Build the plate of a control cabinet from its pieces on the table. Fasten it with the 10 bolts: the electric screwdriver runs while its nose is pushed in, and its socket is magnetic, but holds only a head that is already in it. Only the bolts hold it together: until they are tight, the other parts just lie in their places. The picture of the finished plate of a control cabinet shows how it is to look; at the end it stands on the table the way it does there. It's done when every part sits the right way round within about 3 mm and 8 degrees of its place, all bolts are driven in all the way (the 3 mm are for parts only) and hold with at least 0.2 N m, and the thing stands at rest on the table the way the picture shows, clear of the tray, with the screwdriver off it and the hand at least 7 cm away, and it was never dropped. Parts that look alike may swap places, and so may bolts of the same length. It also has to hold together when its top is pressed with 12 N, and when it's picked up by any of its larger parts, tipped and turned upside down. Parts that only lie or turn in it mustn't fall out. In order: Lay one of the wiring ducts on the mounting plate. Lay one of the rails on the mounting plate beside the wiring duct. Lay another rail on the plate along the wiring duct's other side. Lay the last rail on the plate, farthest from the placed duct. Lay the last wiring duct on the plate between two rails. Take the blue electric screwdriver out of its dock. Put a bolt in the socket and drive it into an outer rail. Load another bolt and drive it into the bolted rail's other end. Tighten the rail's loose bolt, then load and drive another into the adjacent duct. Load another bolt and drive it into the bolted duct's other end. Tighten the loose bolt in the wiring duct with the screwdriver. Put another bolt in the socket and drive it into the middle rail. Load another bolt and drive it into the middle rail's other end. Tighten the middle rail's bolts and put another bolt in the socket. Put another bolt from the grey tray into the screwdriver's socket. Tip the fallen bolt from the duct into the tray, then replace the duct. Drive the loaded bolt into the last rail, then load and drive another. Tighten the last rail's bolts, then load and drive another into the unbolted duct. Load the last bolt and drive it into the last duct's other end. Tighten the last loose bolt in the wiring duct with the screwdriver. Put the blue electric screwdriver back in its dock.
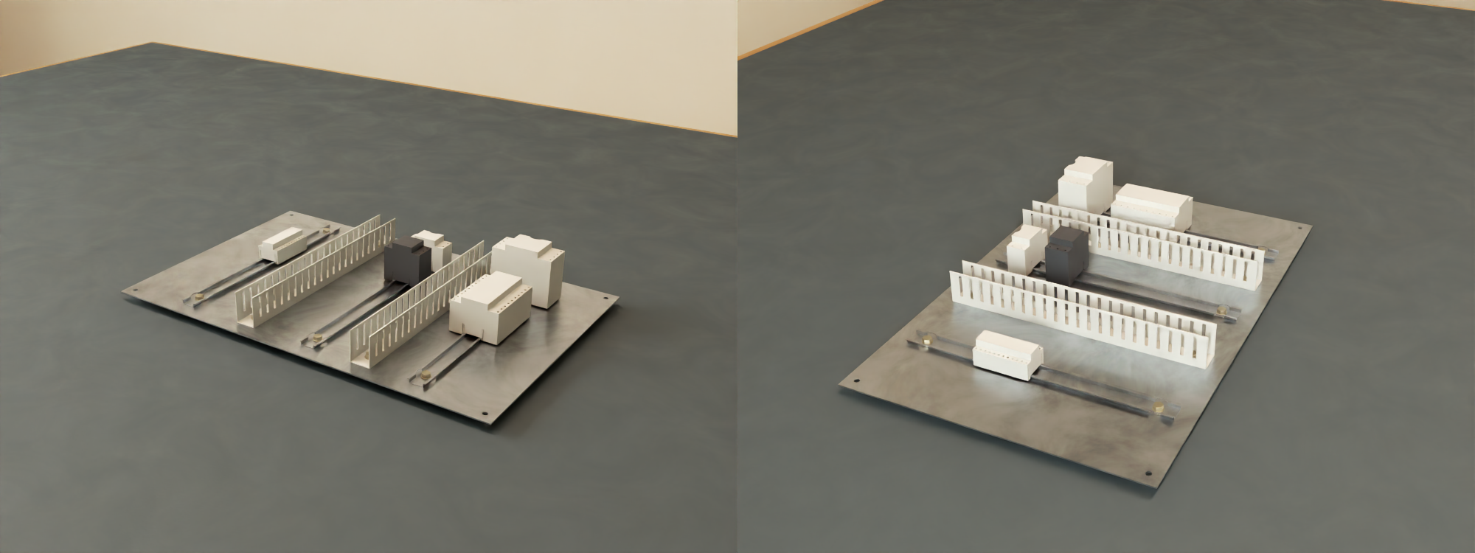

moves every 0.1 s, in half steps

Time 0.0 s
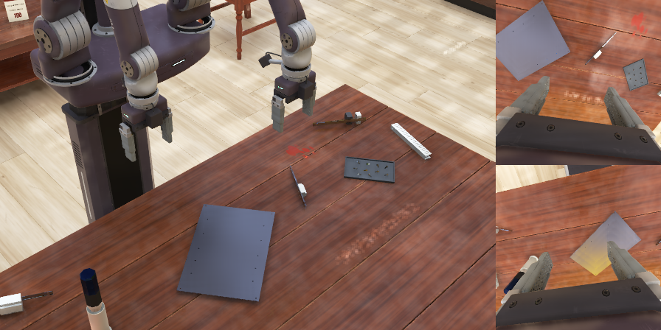C539 R443730543500600500573500568094e423608559 L529729570500600500574500568094e498620605

R499498502 L499498502
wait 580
B502506500
B505516500
B508528499
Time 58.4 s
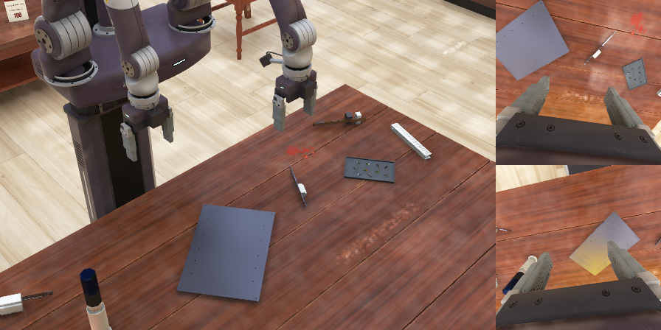C539 R445730544501600500573499568094e426608561 L531728570501600500574500568094e501620607

B511538499
B514548499
B516556499
B517561498
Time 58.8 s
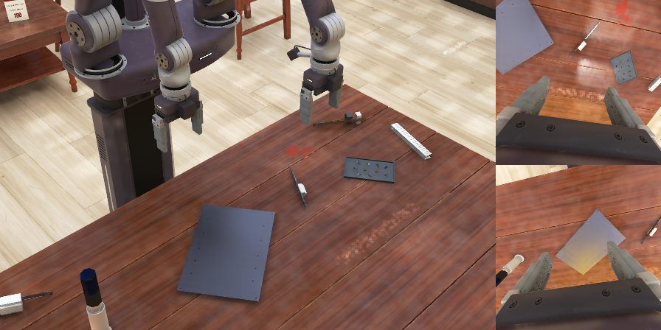C539 R464730553500600500574500568094e444608570 L550729580500600500574500568094e519620615

B518563498
B518564498
B518564498
B517560498
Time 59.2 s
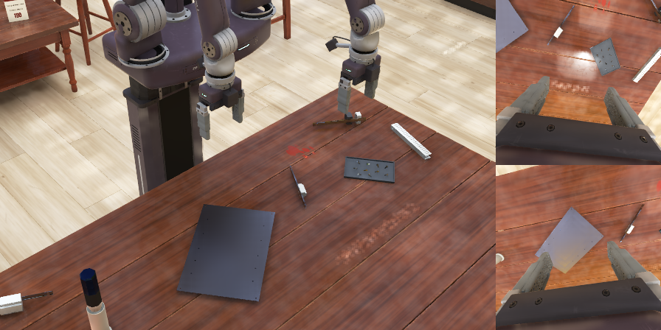C539 R488730566500600500574500567094e468608582 L574729591500600500574500567094e544620627

B516554499
B513546499
B510537499
B507526499
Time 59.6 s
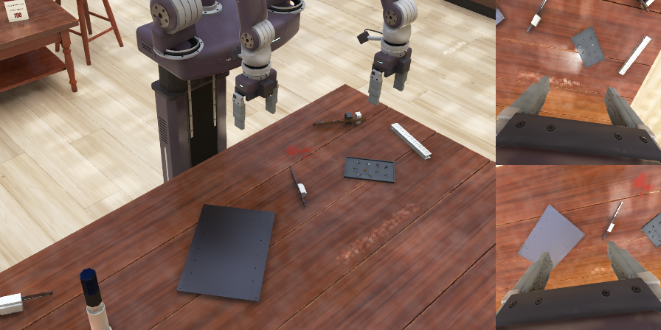C539 R506730574500600500574500567094e486608591 L592729600500600499574501567094e562620636

B504514500
hold
hold
hold
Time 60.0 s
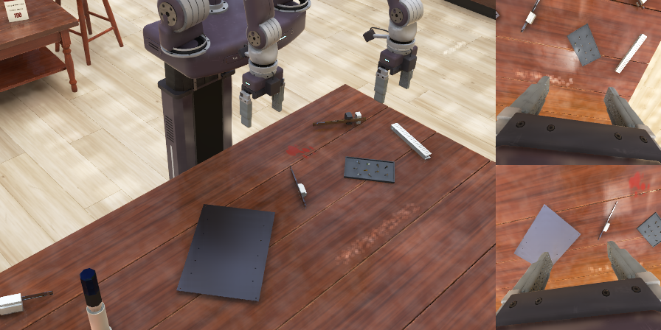C539 R510730576500600500574500567094e489608593 L596729602500600500574500567094e565620638

hold
L503500504
hold
hold
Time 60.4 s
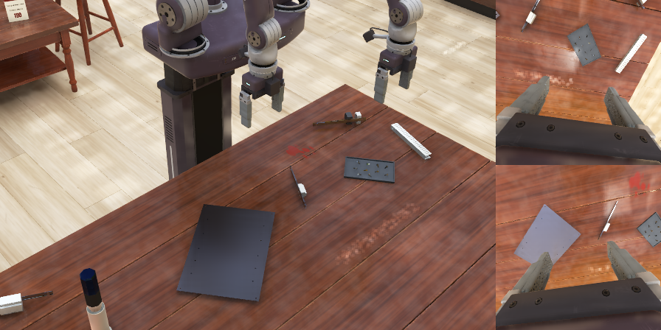C539 R510730576500600500574500567094e490608593 L596729602500600500574500567094e565620638

hold
hold
hold
hold
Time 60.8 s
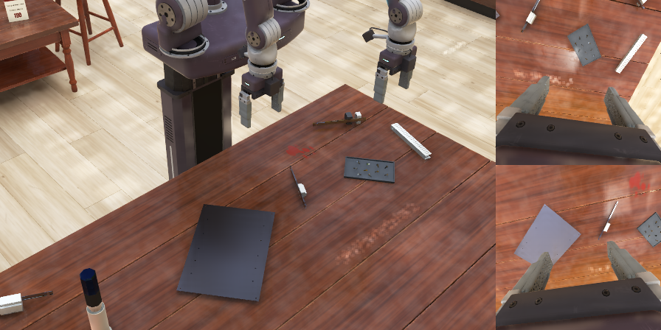C539 R510730576500600500574500567094e490608593 L596729602500600500574500567094e565620638

L501502503
L504510509500502500500
L513522518500504500492
L524544531500506500500
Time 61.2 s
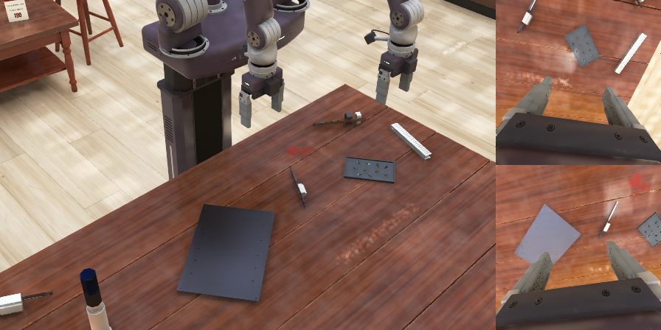C539 R510730576500600500574500567094e490608593 L598732604500600500576500565086e567621638

L536562543500506500493
L545574552498508499500
L548578554498510499493
L549580556499510497500
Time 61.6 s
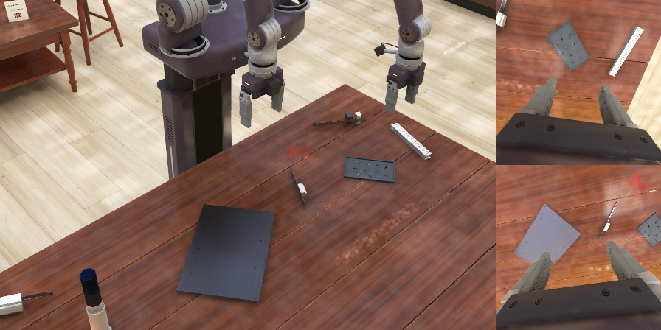C539 R510730576500600500574500567094e490608593 L608749615499600499580501560071e578631639

L545580559499510497493
L545578559501510498500
L545578559501510498492
L546580557499512497500
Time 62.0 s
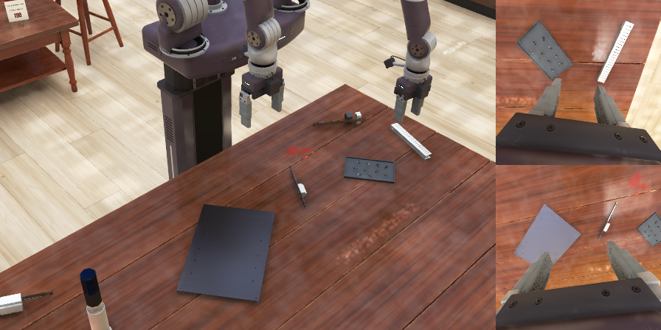C539 R510730576500600500574500567094e490608593 L616764625499600500583501555056e589644643

L544580556499512497493
L547580556499510497500
L549580556499510497494
L548576554502510496500
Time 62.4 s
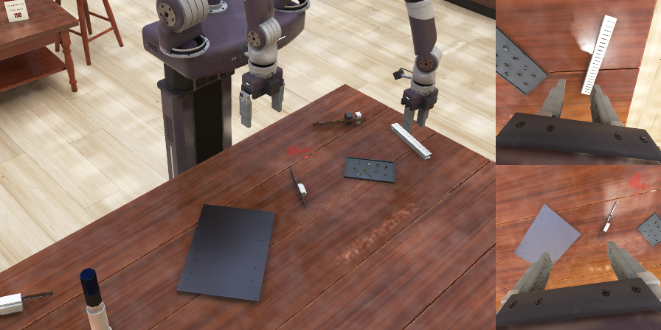C539 R510730576500600500574500567094e490608593 L628783638499600499588501547044e599661650

L542564548502508496500
L528544536499506497500
L518526521499504497500
L509510509
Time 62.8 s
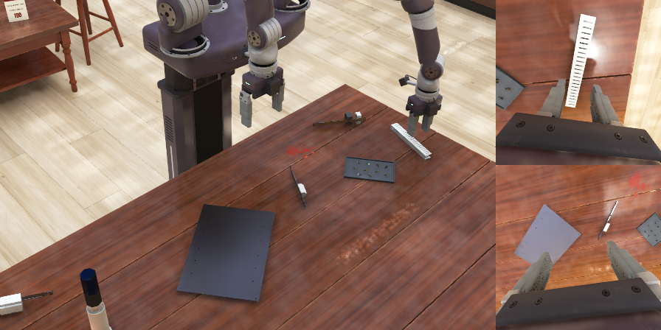C539 R510730576500600500574500567094e490608593 L634792645500600499590500544044e603672655

L501502503501500498503
hold
L497498501501500498497
hold
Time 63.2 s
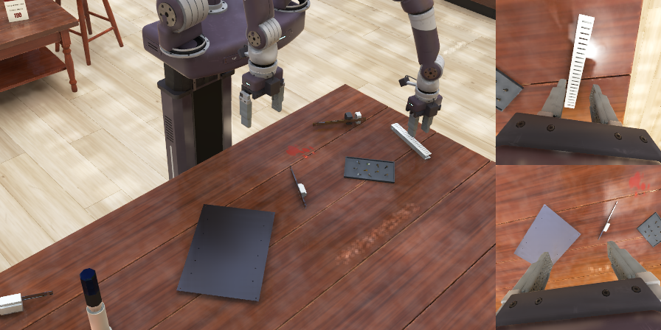C539 R510730576500600500574500567094e490608593 L634792645501600500590499544042e603673655

hold
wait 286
L494496506
L487498516
L478498527
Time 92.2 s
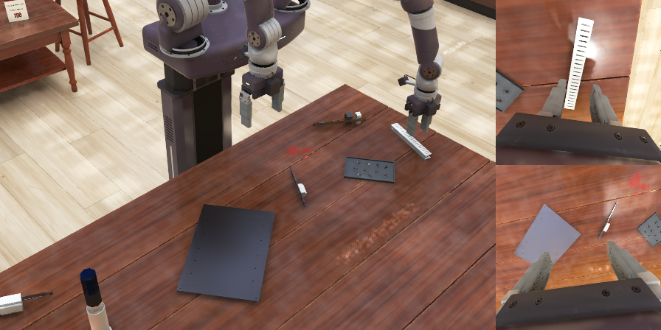C539 R510730576500600500574500567094e490608593 L633792646501600500590499544042e603672656

L471498536
L472500535
L479498525500502500500
L488498514
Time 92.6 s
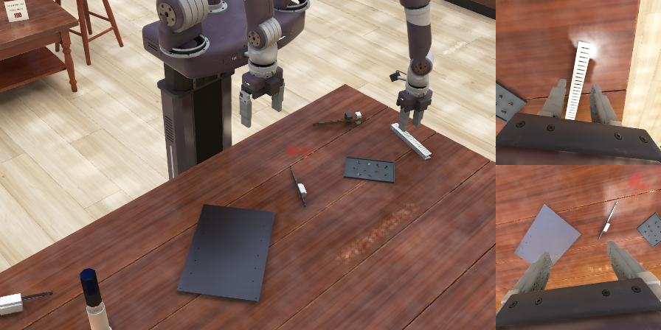C539 R510730576500600500574500567094e490608593 L628793653501600500590499543042e603670659

L494498506500500500500
hold
hold
hold
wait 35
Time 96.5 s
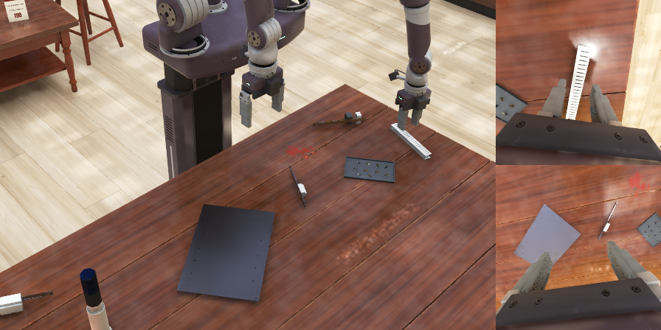C539 R510730576500600500574500567094e490608593 L627793654501600500590499543042e603670660

L497504501
L496512500
L496526500
L498538499501500498500
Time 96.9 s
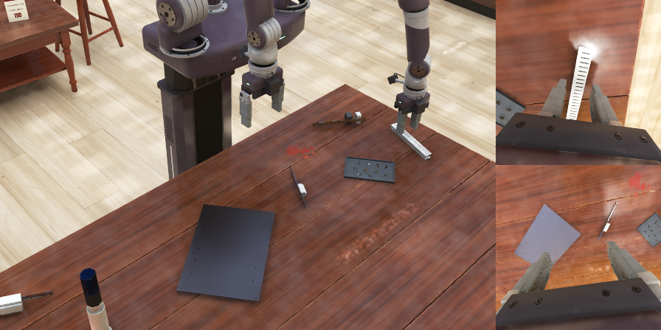C539 R510730576500600500574500567094e490608593 L627797654501600500590499544042e603673660

L497538501
L497530501
L497518501
L497510501
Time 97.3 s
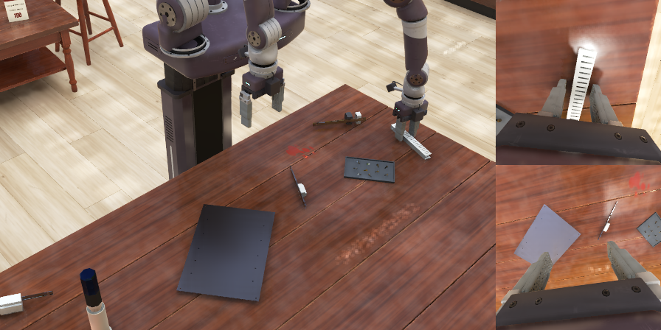C539 R510730576500600500574500567094e490608593 L627803654501600500590499543042e603680660

L499504502
hold
hold
L498498499498500499473
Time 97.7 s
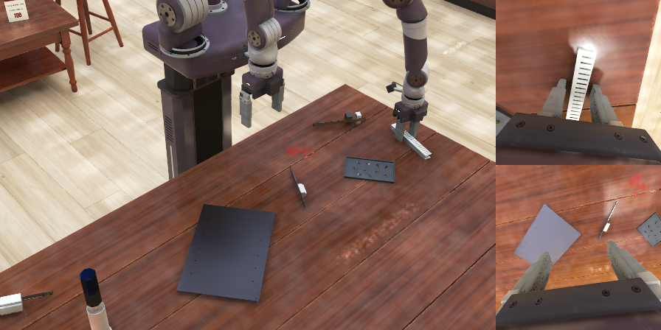C539 R510730576500600500574500567094e490608593 L627804654501600500590499543041e603681660

hold
hold
hold
hold
L497498501500500500492
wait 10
R500500500 L497494501
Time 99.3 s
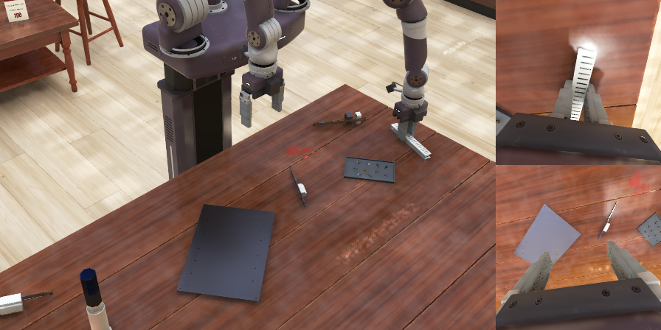C539 R510730576500600500574500567094e490608593 L627804654501600500590499543022e603681660

R504504500506500501500 L497488501
R511510501512500502491 L497476501
R522518501521500503500 L496460498500498500500
R533526502530502500490 L494450494500496500500
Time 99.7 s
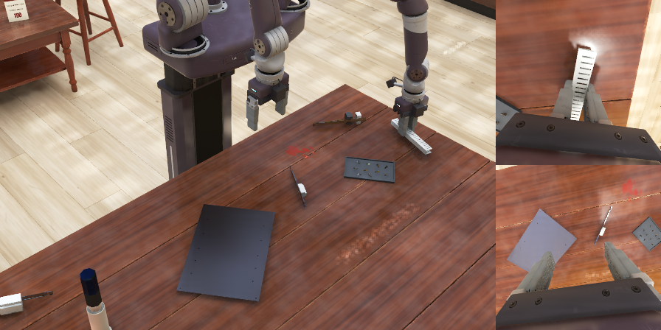C539 R514733577498599511575494566077e493611589 L627798654502600499590499544022e603676660

R539528503535502494500 L491450488501488503500
R542528503536502488492 L485458478500480504500
R543526501533504482500 L477470467497470505500
R545524502530504475493 L470480459497464505500
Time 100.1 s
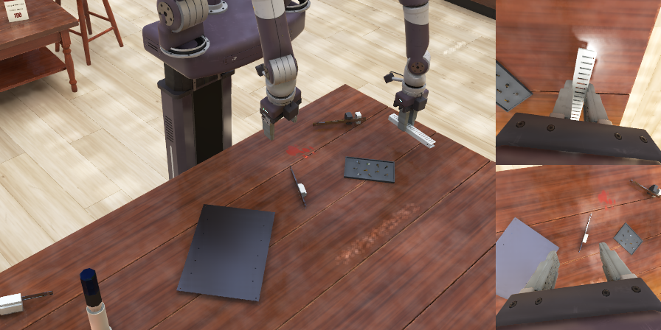C539 R523739577507593535574472561062e499621578 L624790648499600499581501559022e602667657

R546522500525506471500 L471484457496462507500
R545522497522508469493 L473484458496462507500
R542522498517510466500 L473484458496462507500
R542522498511512463494 L471482457498462508500
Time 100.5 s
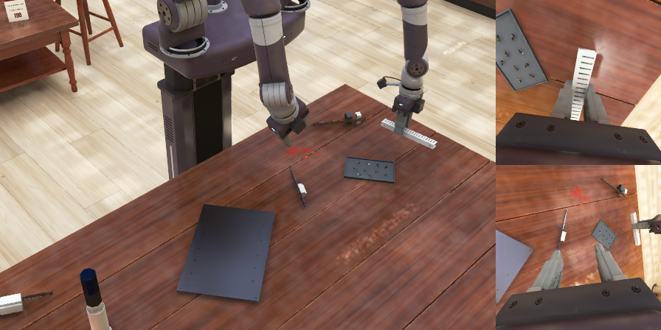C539 R533744577529583547568447551049e500631570 L618787639495600496561506579022e599665651

R541520495505514462500 L469482456497462510500
R541518493499514461494 L471482457497462510500
R537518491493516462500 L471482457497462510500
R534516491490518465494 L471482457497462510500
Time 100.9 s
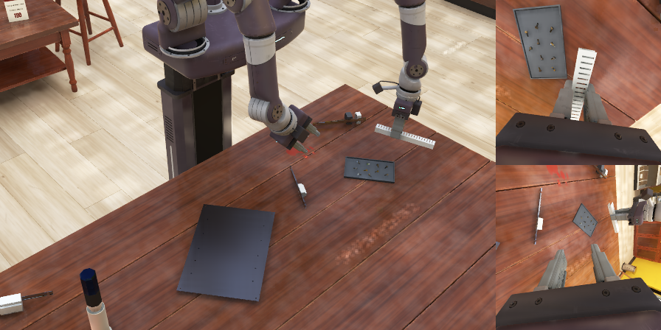C539 R542749575554572543556431545037e499640566 L612784630490599493536510593022e596662646

R533516491486520467500 L471484457497462510500
R534516489481520469495 L471484457497462510500
R534518489478518474500 L471484457497464510500
R534520491478518479500 L473482458498464512500
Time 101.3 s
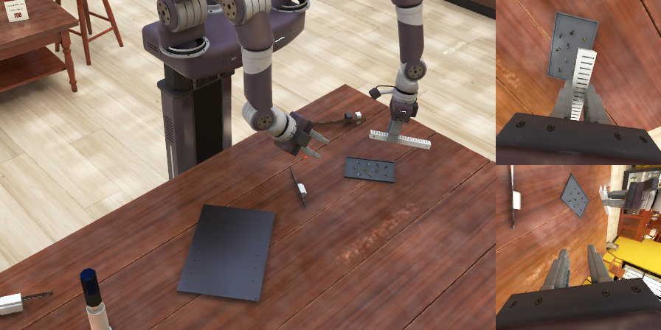C539 R550753573573564525548427548032e499647567 L606781620486598488508513599022e593659641

R536526497481516485500 L473482458498464512500
R536528501485512490500 L473482458498462512500
R530522503 L473484458499462513500
R520514504496502498503 L473482458499464513500
